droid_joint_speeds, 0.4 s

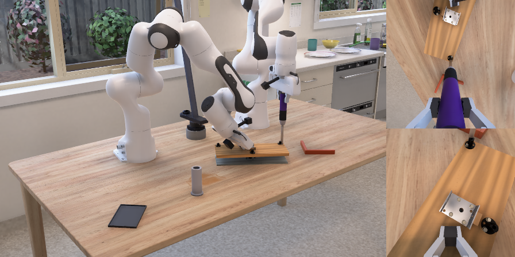R joints -6 28 50 139 120 9 12, 378 -29 68, 6 62 -78, 100 -9 0, 0. L joints 42 -15 -14 146 -3 49 -74, 440 153 261, -1 -1 -100, -96 26 1, 30. Camera 1762 -1279 768, -77 55 -31, 59 81 -2

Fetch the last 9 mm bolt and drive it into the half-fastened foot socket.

[0.00, 0.00, 0.00, 0.00, 0.00, 0.00, 0.00, 1.00, 0.00, 0.00, 0.00, 0.01, 0.00, -0.01, 0.00, 1.00]
